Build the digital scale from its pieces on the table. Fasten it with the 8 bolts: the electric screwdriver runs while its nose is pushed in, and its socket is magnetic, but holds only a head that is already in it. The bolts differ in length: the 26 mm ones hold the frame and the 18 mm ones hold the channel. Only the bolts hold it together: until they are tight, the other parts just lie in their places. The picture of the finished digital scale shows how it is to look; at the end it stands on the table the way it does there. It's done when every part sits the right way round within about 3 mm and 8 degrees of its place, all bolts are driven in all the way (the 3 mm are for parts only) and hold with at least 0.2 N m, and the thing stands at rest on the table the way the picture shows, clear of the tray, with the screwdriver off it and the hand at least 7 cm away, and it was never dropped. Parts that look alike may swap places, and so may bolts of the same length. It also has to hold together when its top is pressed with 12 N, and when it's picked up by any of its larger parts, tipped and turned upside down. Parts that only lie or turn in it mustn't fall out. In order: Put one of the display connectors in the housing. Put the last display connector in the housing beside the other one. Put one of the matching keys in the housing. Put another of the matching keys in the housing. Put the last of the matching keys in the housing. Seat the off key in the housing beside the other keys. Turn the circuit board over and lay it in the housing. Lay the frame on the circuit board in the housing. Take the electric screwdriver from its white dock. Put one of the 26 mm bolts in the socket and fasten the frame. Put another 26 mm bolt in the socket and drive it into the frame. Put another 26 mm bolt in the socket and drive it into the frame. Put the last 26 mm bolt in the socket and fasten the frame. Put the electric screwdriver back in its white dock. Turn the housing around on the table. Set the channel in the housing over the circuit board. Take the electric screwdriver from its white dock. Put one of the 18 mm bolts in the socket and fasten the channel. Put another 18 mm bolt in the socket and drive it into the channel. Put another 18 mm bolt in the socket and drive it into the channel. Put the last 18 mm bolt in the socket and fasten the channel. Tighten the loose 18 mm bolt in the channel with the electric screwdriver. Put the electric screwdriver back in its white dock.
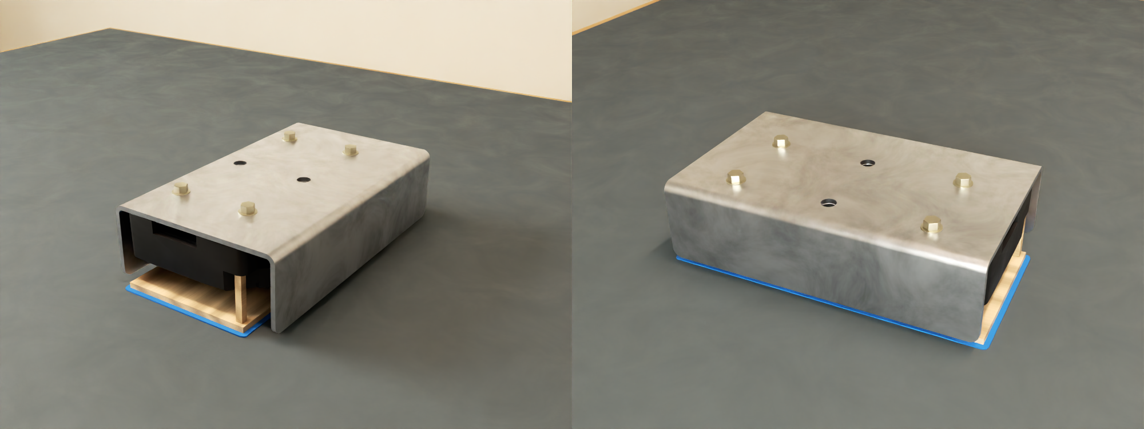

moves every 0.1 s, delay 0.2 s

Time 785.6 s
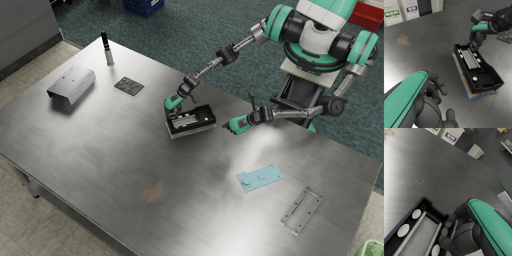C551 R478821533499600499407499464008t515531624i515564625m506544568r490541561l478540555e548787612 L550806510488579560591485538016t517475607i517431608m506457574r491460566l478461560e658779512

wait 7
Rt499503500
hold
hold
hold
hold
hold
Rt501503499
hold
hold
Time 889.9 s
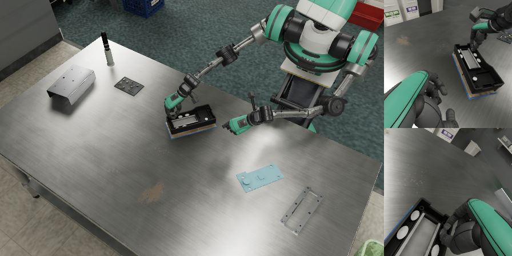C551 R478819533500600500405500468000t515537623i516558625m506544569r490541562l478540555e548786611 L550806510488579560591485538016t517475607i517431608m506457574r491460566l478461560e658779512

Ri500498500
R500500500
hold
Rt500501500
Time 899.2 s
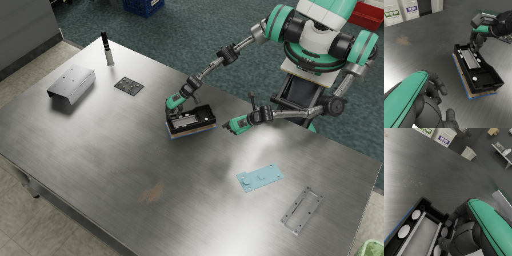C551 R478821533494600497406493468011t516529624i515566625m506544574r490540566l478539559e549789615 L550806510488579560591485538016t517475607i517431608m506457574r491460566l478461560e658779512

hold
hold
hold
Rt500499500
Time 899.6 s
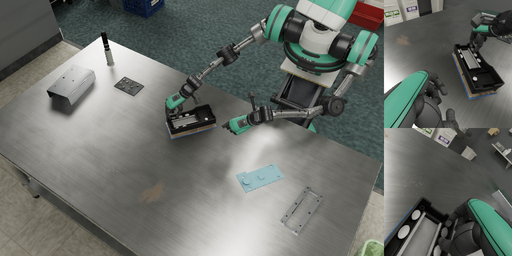C551 R478821533494600497406493468012t515528624i515566625m506544574r490540566l478539559e549789614 L550806510488579560591485538016t517475607i517431608m506457574r491460566l478461560e658779512

hold
R500500501t500503500i500497500
Rt500505500i500496500
Rt500505500i500496500
Rt500502500i500501500
Rt501503499i501496499m500500499r500501499l501500499
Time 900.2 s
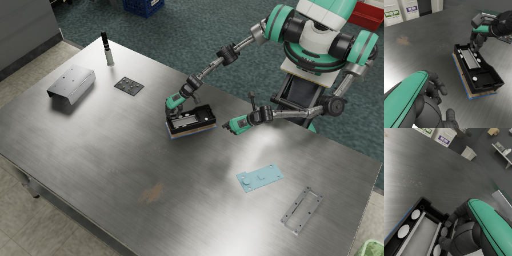C551 R478821533494600497406493468009t515530625i515564626m506544574r490540566l478539559e549789615 L550806510488579560591485538016t517475607i517431608m506457574r491460566l478461560e658779512

Rm500500497r500501498l501501498
Rt500504499i500495499r500500497
Rm500500497r499500497l500500498
Ri500499500m500500498l500500498
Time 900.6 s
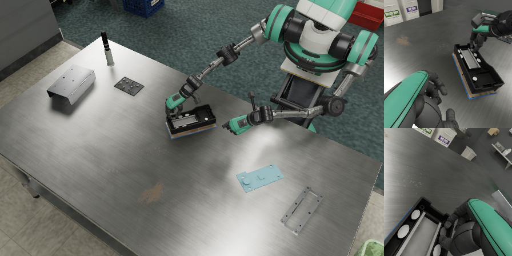C551 R478821533494600497406493468004t515533624i516561625m506544572r491541564l479540558e549789615 L550806510488579560591485538016t517475607i517431608m506457574r491460566l478461560e658779512

Rt500501500m500500498
Ri500499500
Rt500501500
Rt500501500i500499500
Rt500501500i500499500
Rt500501500
Rt500501500i500499500
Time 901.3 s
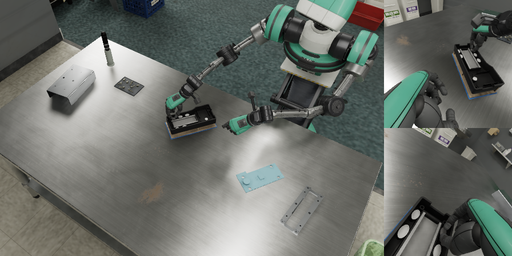C551 R478821533494600497406493468001t515535624i516559625m507544569r490540562l479540556e549789615 L549806510488579560591485538016t517475607i517431608m506457574r491460566l478461560e658779512

Rt500501500
Rt500501500i500499500
Rt500501500i500498500
hold
Rt500501500
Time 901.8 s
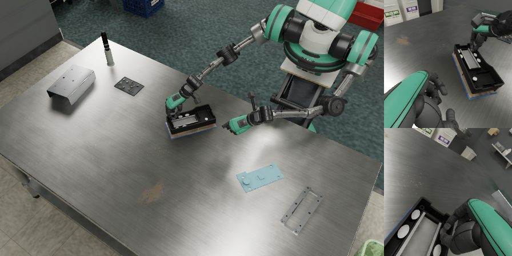C551 R478821533494600497406493468000t515537624i516558625m507544569r490540562l479540556e549789615 L550806510488579560591485538016t517475607i517431608m506457574r491460566l478461560e658779512

hold
hold
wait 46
R500497500
R500494500t500497500i500501500m500500502r500500502l500500502
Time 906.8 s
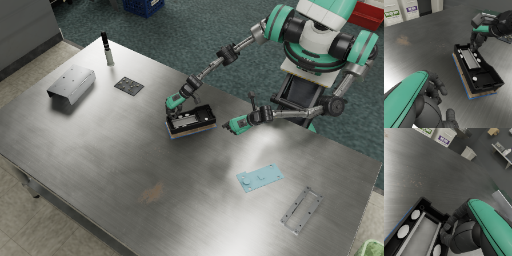C551 R478821533494600497406493468000t515538624i516557625m507544569r490540562l479540556e549789615 L550806510488579560591485538016t517475607i517431608m506457574r491460566l478461560e658779512

R500487500t500495500i500504500l500499503
R499480500t500495501m500500502r500500502
R499477500m500500502r500500502l500500502
R500478500m500500502r500500502
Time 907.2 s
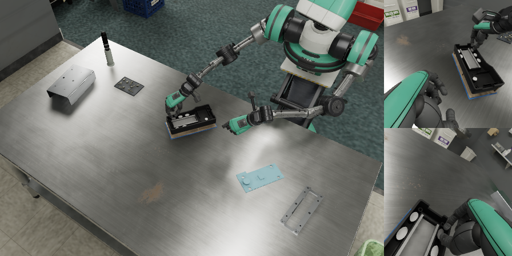C551 R478816533494600497406493468003t515534624i516560625m507544571r490540564l478539559e548787614 L549806510488579560591485538016t517475607i517431608m506457574r491460566l478461560e658779512

R501485500m500500502
Rl501500500
hold
hold
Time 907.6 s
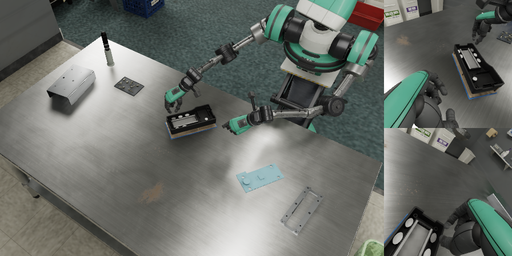C551 R478809533494600497406493468005t515532625i516561625m507544574r490540566l478539560e547785613 L550806510488579560591485538016t517475607i517431608m506457574r491460566l478461560e658779512

hold
hold
hold
hold
hold
hold
hold
hold
hold
R500499500
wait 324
Rt500501499i500499500
Rt501505495i500497501
Rt504515480i500494501
Rt505512467i501488499l499500500
Rt504506463i501491499
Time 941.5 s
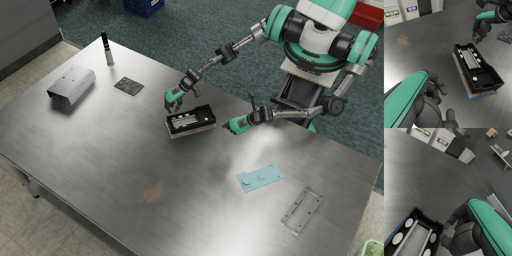C551 R478809533494600497406493468000t517540618i516559626m507544574r490540566l479539560e547785613 L550806510488579560591485538016t517475607i517431608m506457574r491460566l478461560e658779512

Rt502497476
Rt501498490i500498500
Rt500499498i500497499
Rt500499498
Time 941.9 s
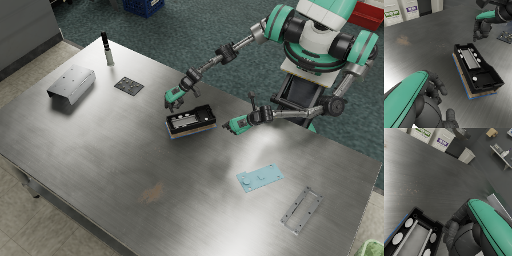C551 R478809533494600497406493468000t521545582i517550625m507544574r490540566l478539560e547785613 L550806510488579560591485538016t517475607i517431608m506457574r491460566l478461560e658779512

Ri500499500
hold
R505499498498501502500
R513499495494501503500
R521499490490502505500
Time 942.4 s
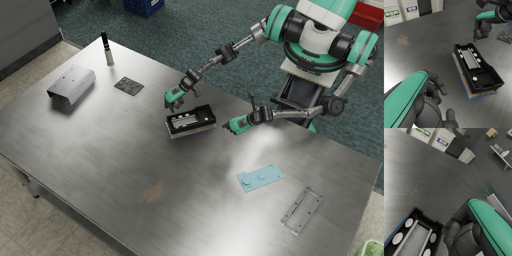C551 R478809533493600496405492468000t521544580i517548625m507544574r490540566l478539560e548786614 L549806510488579560591485538016t517475607i517431608m506457574r491460566l478461560e658779512

R529499485485504508500
R534501483483504509500
R535504482483504508500
R527509486487503505500
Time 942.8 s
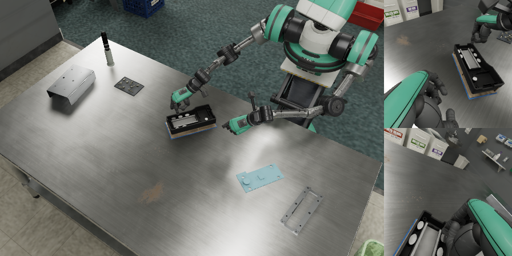C551 R488809527483596479406478475000t521544580i517548625m507544574r490540566l478539560e553794620 L549806510488579560591485538016t517475607i517431608m506457574r491460566l478461560e658779512

R514514493494501503500
R504512498498500501500
R501506500
hold
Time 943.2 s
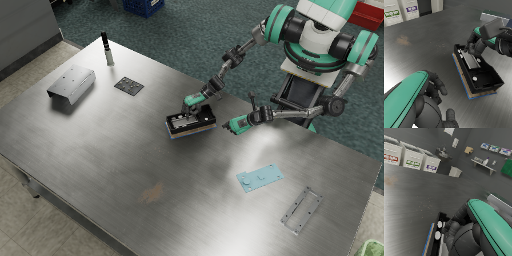C551 R497813522476591466407469482000t521544580i517548625m507544574r490540566l478539559e559800622 L550806510488579560591485538016t517475607i517431608m506457574r491460566l478461560e658779512

hold
hold
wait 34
R500501500e498498502
R501507500
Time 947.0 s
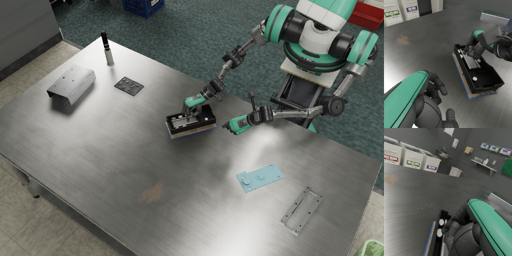C551 R497814522476591465407469482000t521544580i517548625m507544574r490540566l478539559e559800622 L550806510488579560591485538016t517475607i517431608m506457574r491460566l478461560e658779512

R501513500
R501516500
R500514499
R499509499
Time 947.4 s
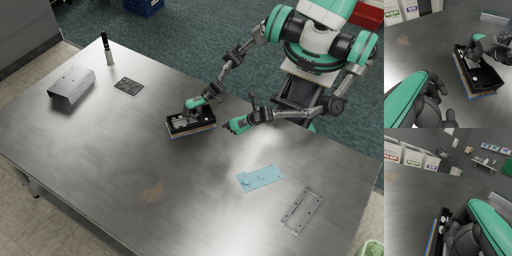C551 R498819522476591465407469482000t521544580i517548625m507544574r490540566l478539559e560801623 L550806510488579560591485538016t517475607i517431608m506457574r491460566l478461560e658779512

R498505500
R498503500
R499500499
R499498499
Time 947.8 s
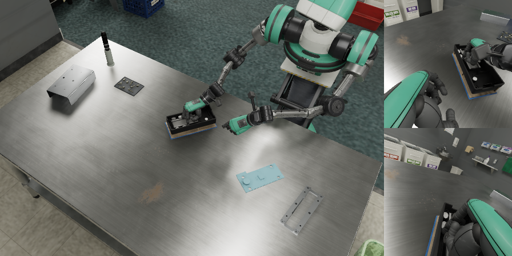C551 R497822522476591465407469482000t521544580i517548625m507544574r490540566l478539559e560801623 L550806510488579560591485538016t517475607i517431608m506457574r491460566l478461560e658779512

R499498500
R499497500
R498496500
R495496499
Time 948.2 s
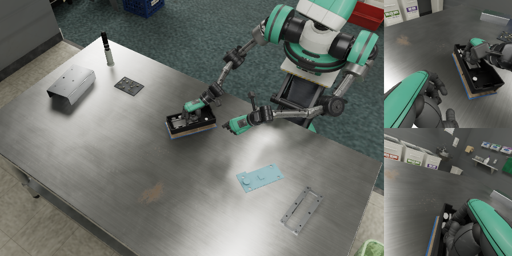C551 R496821522476591465407469482000t521544580i517548625m507544574r490540566l478539559e560801622 L550806510488579560591485538016t517475607i517431608m506457574r491460566l478461560e658779512

R493498498
R493498497
R494498498
R497499499
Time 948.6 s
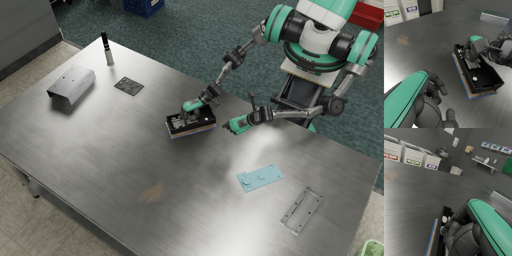C551 R494820521477591465407469482000t521544580i517548625m507544574r490540566l478539560e559800621 L549806510488579560591485538016t517475607i517431608m506457574r491460566l478461560e658779512

hold
R500499500
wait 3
R500500500
R500502500
hold
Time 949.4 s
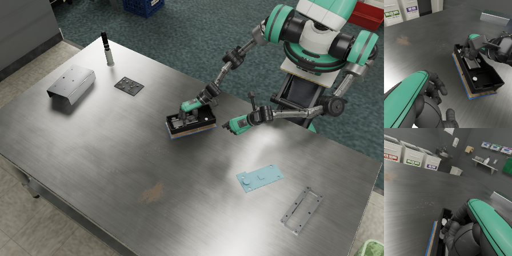C551 R493820520476591465407469482000t521544580i517548625m507544574r490540566l478539559e559800620 L550806510488579560591485538016t517475607i517431608m506457574r491460566l478461560e658779512

R501503500
R501503500
R500503500
R500499500
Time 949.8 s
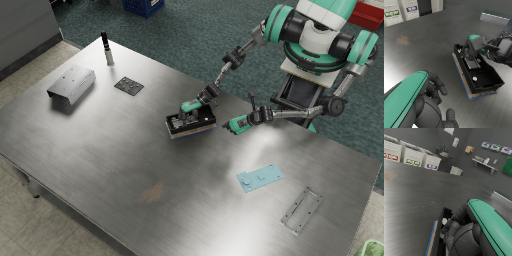C551 R493821520476591465407469482000t521544580i517548625m507544574r490540566l478539559e559800620 L550806510488579560591485538016t517475607i517431608m506457574r491460566l478461560e658779512

Ri500499500
hold
R500500500
Ri500501500
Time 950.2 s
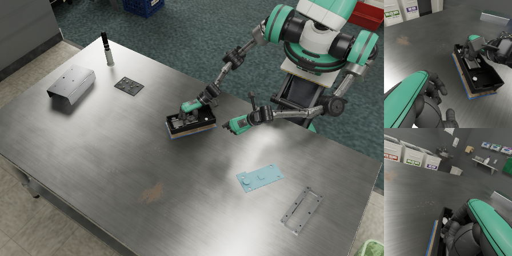C551 R493821520476591465407469482000t521544580i517548625m507544574r490540566l478539559e559800620 L549806510488579560591485538016t517475607i517431608m506457574r491460566l478461560e658779512

hold
hold
Ri500502501
R500495500i500502501
R500489500
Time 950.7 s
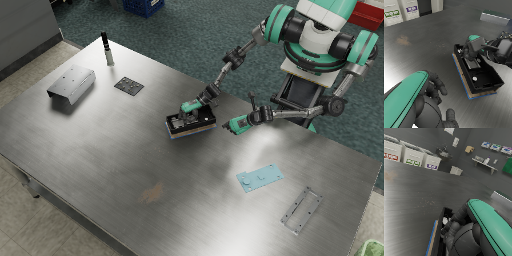C551 R493821520476591465407469482000t521544580i518546624m507544574r490540566l478539559e559800620 L549806510488579560591485538016t517475607i517431608m506457574r491460566l478461560e658779512

R500482501
R501478500
R500479501
R500483501
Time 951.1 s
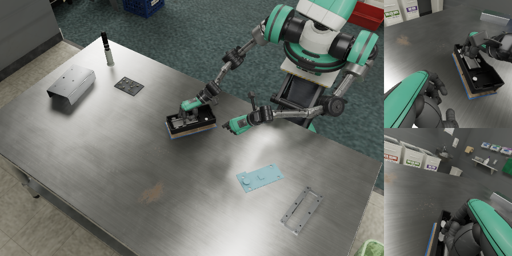C551 R493815520476591465407469482000t521544580i518547624m507544574r490540566l478539559e558799620 L550806510488579560591485538016t517475607i517431608m506457574r491460566l478461560e658779512

R500490501
hold
hold
R500499500
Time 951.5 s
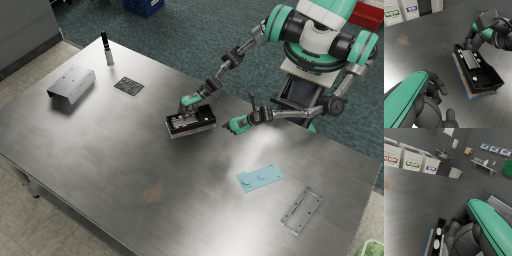C551 R493810521476591465407469482000t521544580i518548624m507544574r490540566l478539559e557798619 L550806510488579560591485538016t517475607i517431608m506457574r491460566l478461560e658779512

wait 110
R502502500
R505509501
R508515502
R509517503
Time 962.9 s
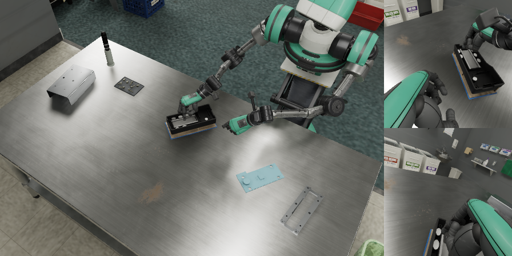C551 R493810521476591465407469482000t521544580i518548624m507544574r490540566l478539559e558799620 L550806510488579560591485538016t517475607i517431608m506457574r491460566l478461560e658779512

R508517503499500500500
R507515502
R504512501
R502510501
